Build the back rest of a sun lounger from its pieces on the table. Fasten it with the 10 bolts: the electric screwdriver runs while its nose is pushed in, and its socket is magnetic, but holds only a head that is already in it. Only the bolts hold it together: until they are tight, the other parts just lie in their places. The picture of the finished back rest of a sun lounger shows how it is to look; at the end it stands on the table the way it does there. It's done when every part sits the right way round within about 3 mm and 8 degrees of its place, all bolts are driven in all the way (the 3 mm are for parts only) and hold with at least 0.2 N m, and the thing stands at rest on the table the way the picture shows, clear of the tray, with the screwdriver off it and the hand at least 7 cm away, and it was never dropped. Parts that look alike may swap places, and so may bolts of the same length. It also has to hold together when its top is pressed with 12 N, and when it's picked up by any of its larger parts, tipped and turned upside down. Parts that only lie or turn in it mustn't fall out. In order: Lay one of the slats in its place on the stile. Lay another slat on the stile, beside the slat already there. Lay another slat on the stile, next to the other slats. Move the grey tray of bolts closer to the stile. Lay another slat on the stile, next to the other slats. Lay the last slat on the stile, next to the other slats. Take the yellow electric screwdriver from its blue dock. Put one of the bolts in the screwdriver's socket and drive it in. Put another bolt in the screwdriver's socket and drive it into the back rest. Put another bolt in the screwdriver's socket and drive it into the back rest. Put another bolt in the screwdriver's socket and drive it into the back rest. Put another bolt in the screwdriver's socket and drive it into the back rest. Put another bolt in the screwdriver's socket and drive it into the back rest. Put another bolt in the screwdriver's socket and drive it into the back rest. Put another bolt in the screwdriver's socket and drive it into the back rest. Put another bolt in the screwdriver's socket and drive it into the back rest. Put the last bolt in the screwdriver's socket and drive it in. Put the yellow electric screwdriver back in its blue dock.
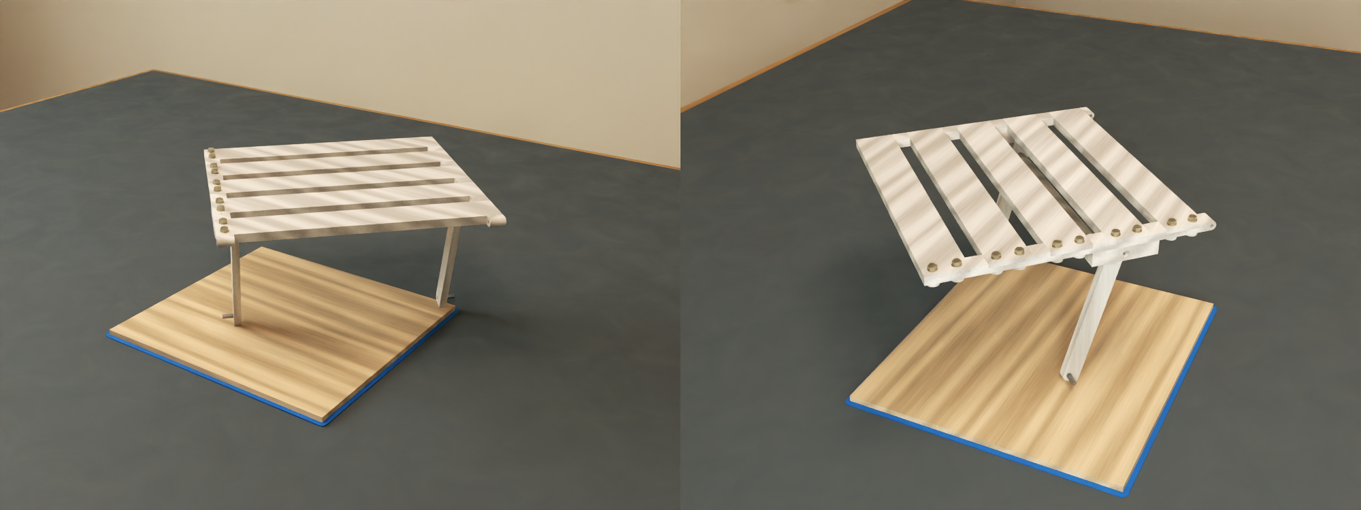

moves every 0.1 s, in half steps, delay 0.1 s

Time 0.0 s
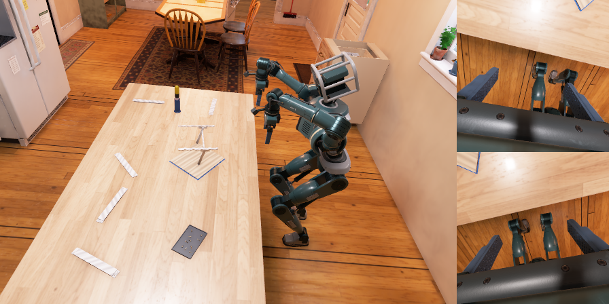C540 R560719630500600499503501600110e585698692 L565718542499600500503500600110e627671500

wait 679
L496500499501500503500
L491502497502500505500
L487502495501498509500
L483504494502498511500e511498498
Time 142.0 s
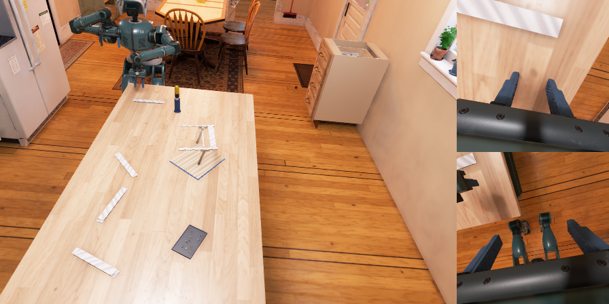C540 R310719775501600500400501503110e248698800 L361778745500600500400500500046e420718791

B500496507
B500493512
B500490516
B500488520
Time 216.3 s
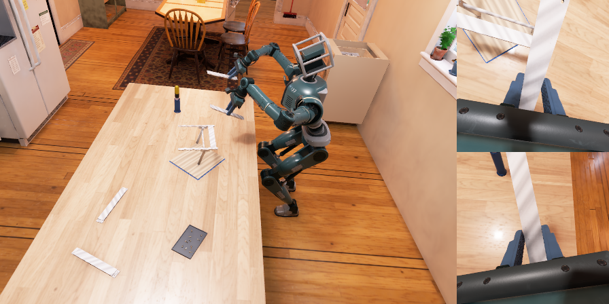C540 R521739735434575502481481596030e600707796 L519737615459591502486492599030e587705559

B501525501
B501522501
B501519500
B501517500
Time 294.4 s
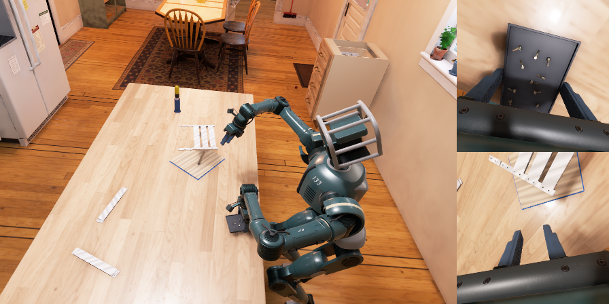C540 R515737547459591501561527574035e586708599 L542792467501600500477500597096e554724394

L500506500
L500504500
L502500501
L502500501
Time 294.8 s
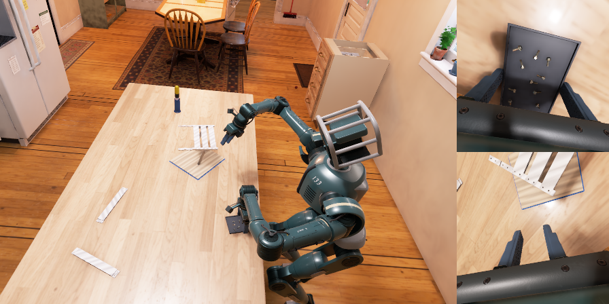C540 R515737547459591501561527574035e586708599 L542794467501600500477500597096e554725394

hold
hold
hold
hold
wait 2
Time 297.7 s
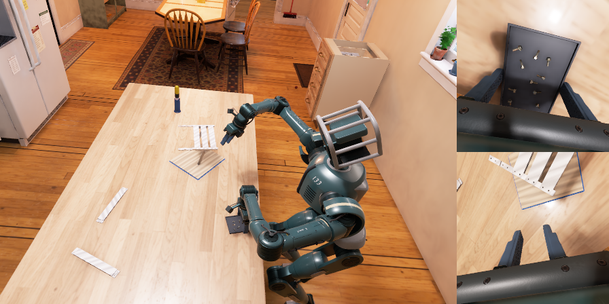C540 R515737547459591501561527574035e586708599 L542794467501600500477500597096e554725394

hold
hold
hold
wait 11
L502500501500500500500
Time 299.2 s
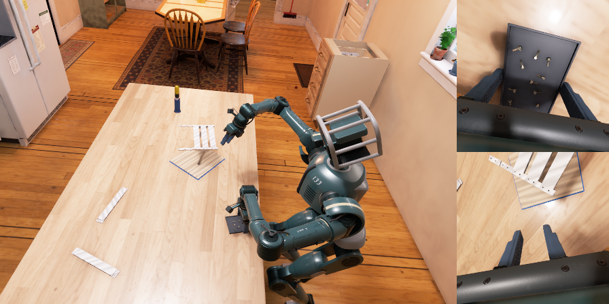C540 R515737547459591501561527574035e586708599 L542794467501600500477500597096e554725394

hold
hold
hold
hold
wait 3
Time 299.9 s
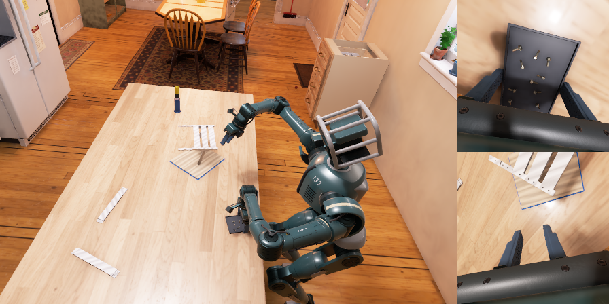C540 R515737547459591501561527574035e586708599 L542794467500600500477500597096e554725394

hold
hold
hold
hold
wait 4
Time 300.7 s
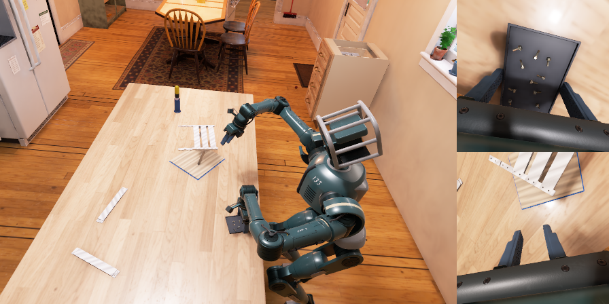C540 R515737547459591501561527574035e586708599 L542794467500600500477500597096e554725394

hold
hold
hold
hold
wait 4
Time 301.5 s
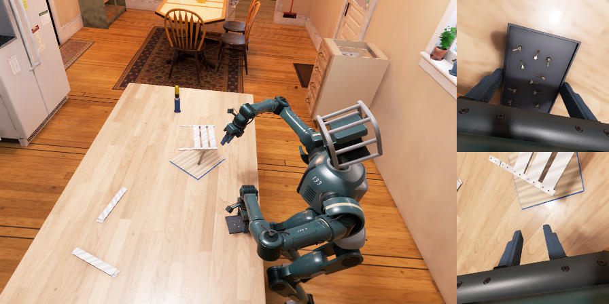C540 R515737547459591501561527574035e586708599 L542794467500600500477500597096e554725394

hold
hold
hold
hold
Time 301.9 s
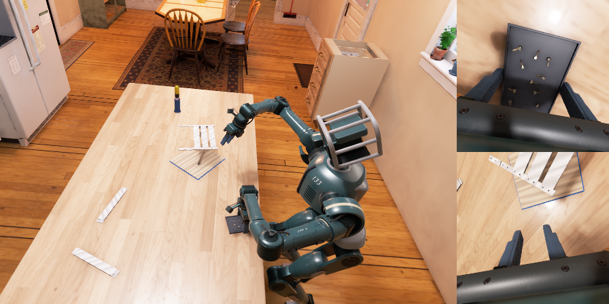C540 R515737547459591501561527574035e586708599 L542794467500600500477500597096e554725394

hold
hold
hold
hold
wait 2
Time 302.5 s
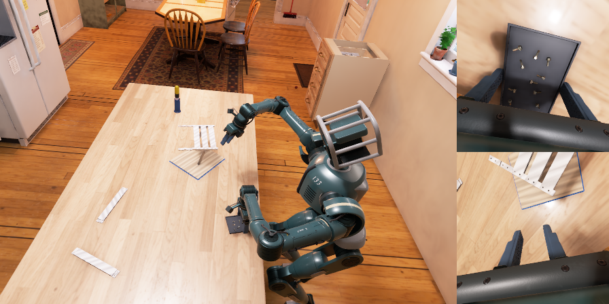C540 R515737547459591501561527574035e586708599 L542794467500600500477500597096e554725394

hold
hold
hold
hold
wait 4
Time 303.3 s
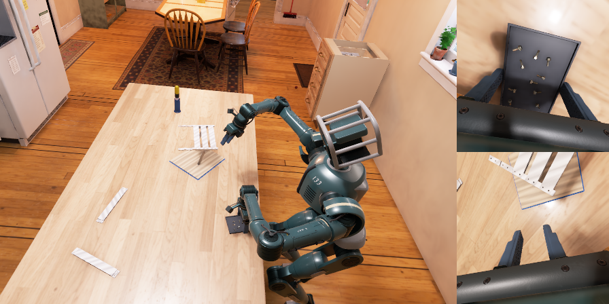C540 R515737547459591501561527574035e586708599 L542794467500600500477500597096e554725394

hold
hold
hold
hold
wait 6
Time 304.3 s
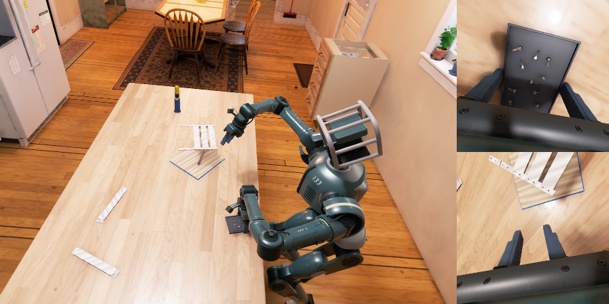C540 R515737547459591501561527574035e586708599 L542794467500600500477500597096e554725394

hold
hold
hold
hold
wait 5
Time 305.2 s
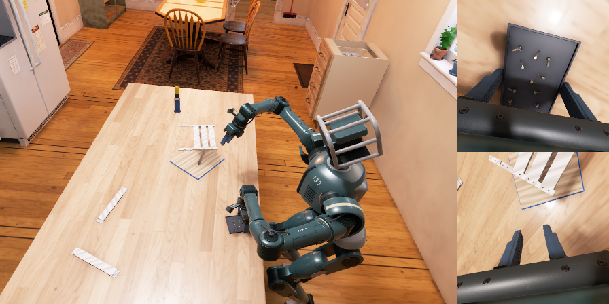C540 R515737547459591501561527574035e586708599 L542794467500600500477500597096e554725394

hold
hold
hold
hold
hold
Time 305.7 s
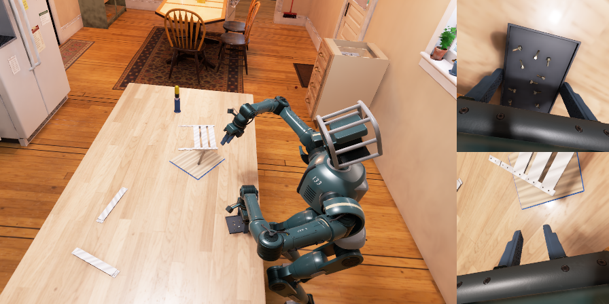C540 R515737547459591501561527574035e586708599 L542794467500600500477500597096e554725394

hold
hold
hold
hold
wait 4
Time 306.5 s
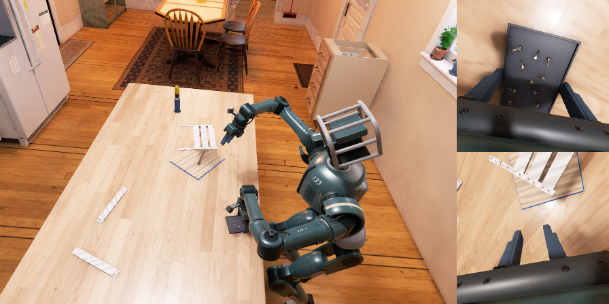C540 R515737547459591501561527574035e586708599 L542794467500600500477500597096e554725394

hold
hold
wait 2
L500506500500500500514
hold
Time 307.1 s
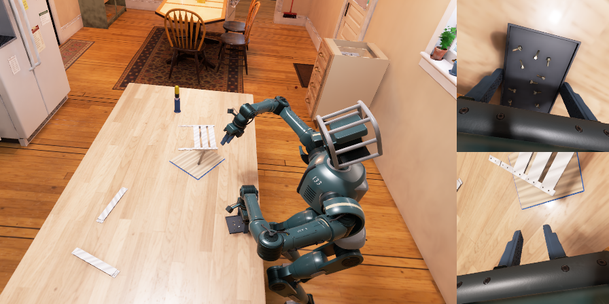C540 R515737547459591501561527574035e586708599 L542794467500600500477500597096e554725394

hold
hold
hold
L501498498
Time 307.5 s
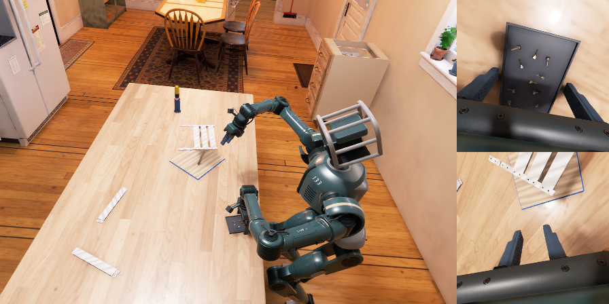C540 R515737547459591501561527574035e586708599 L542794467500600500477500597109e554725394

L501488498
L498470495500496500500
L495456492500490500460
L489448477500478500460
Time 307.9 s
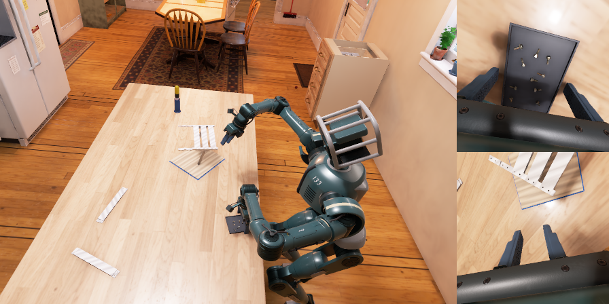C540 R515737547459591501561527574035e586708599 L542791466500600500476500597110e555724394

L483446460500464500460
L475456440500458500460e528474451
Re501494498 L468468423500456500460
L465478413500454500500
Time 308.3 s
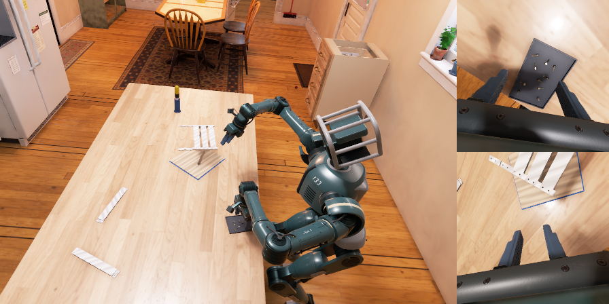C540 R515738547459591501561527574035e586708599 L538779456500600500450500587073e561717382

L465486413500456500500
L464494412498458499500
L462496412498458499500
L462500412500456500500
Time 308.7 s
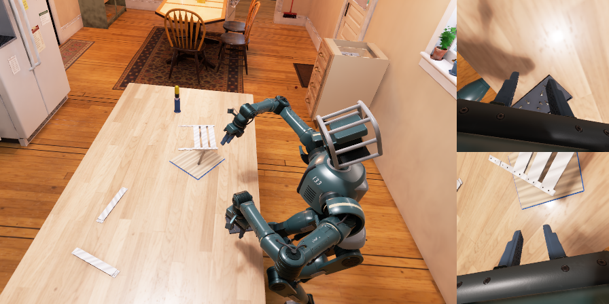C540 R515737547459591501561527574035e586707599 L530776437501600500425500566047e570718371

L463502408500456500500
L467504414498456499500
L471504421497454501500
L477504441499462502500
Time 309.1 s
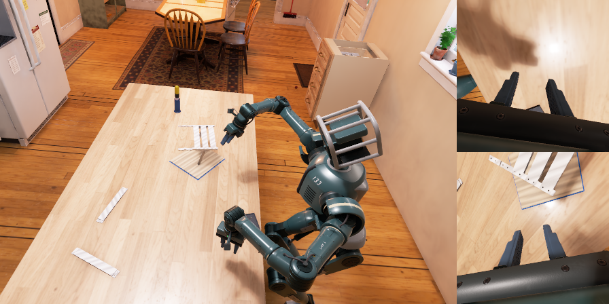C540 R515737547459591501561527574035e586707599 L524777419501600500408501540047e575719365

L483504460500470500500
L490502481500484500500
hold
hold
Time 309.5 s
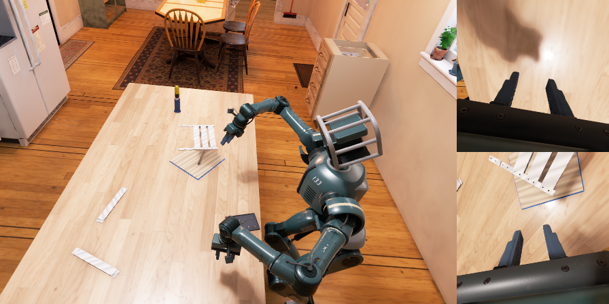C540 R515737547459591501561527574035e586707599 L520778410501600500402500519047e578720363

hold
L500500500
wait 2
L500500500500498500500 B500502500
B500504500
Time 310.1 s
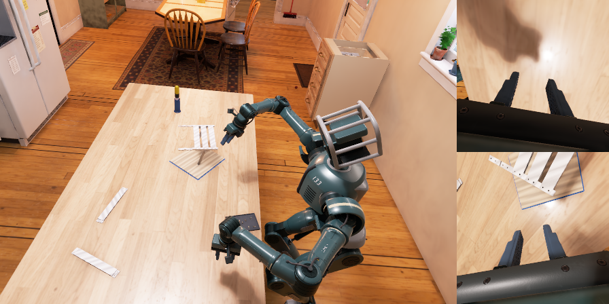C540 R515737547459591501561527574035e586707599 L520777409500600500402500518047e578720363

L500500500500500500500 B499507500
B499510500
B499512500
B499514500
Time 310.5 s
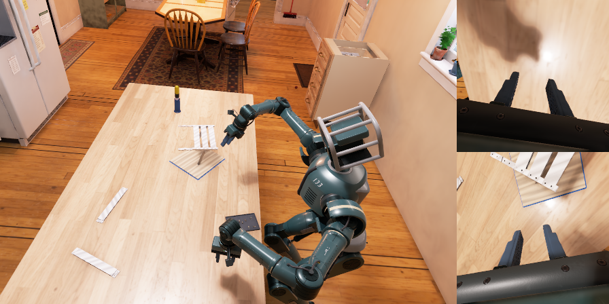C540 R516737543459591501561527574035e586707596 L520777406500600500402500518047e578720360

B499516500
B499518500
B499520500
B498522500
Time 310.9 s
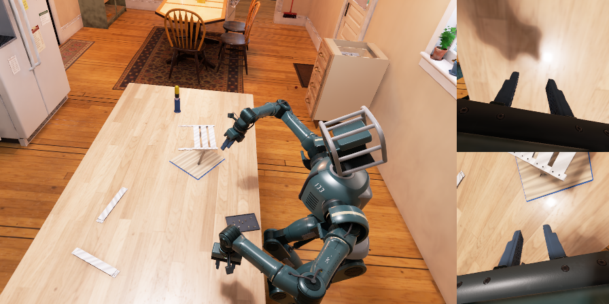C540 R516737536459591501561527574035e587707589 L520777399500600500402500518047e579720353

B498525500
B498527500
B498528500
B498530500
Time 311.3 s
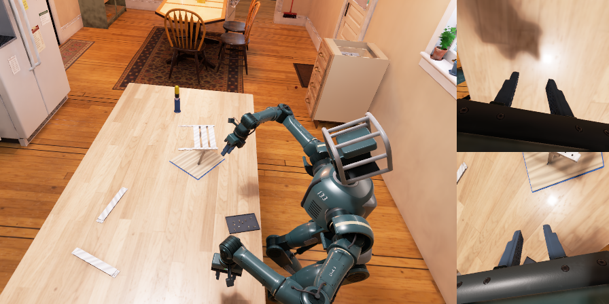C540 R516737523459591501561527574035e587707576 L521777386500600500402500518047e579720339

B498531500
B498532500
B497534500
B497536500
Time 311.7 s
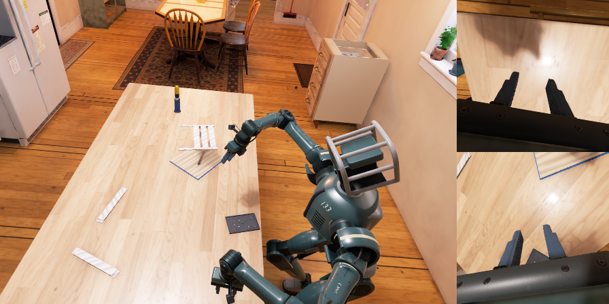C540 R517738511459591501561527574035e587707565 L521777374500600500402500518047e579720329

B498536500
B498537500
B497538500
B497539500
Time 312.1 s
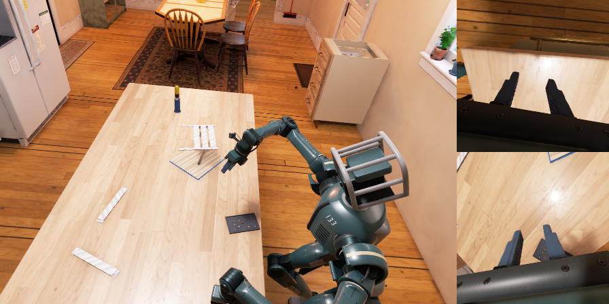C540 R517738495459591501561527574035e588707549 L522777358500600500402500518047e580720313

B497539500
B497540500
B497539500
B497540500
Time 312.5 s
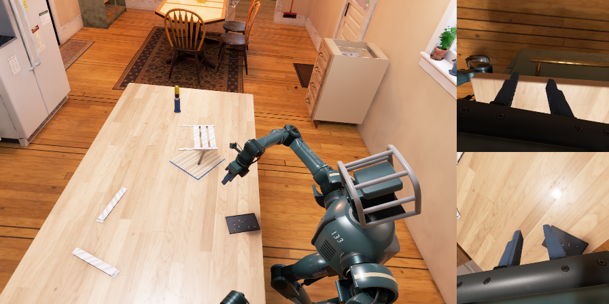C540 R518737477459591501561527574035e589707532 L522777340500600500402500518047e581720295

B497540500
B497539500
B497539500
B498538500
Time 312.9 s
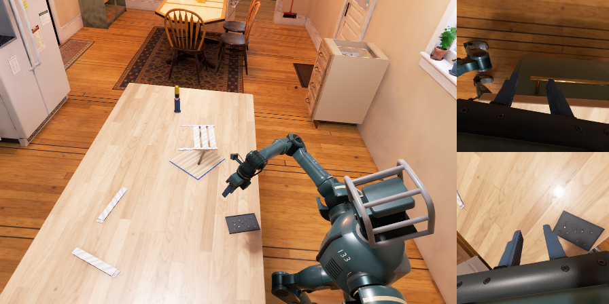C540 R519737458459591501561527574035e590707510 L523777320500600500402500518047e582720274

L500500500 B498539500
B497538500
B497536500
B497535500
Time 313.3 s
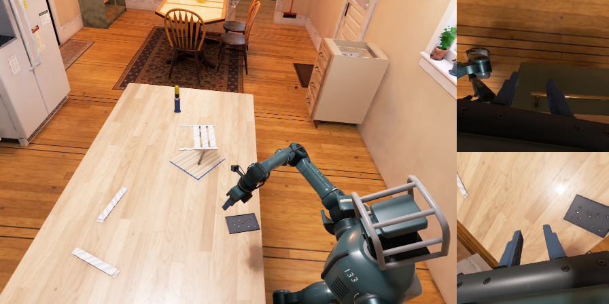C540 R519737443459591501561527574035e590707497 L524778306500600500402500518047e582720261

B498534500
B498533500
B498531500
B498529500
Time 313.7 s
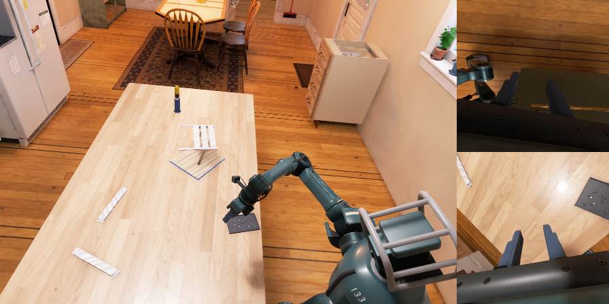C540 R520737426459591501561527574035e591707479 L524778289500600500402500518047e583720242

B498528500
B498526500
B498524500
B498522500
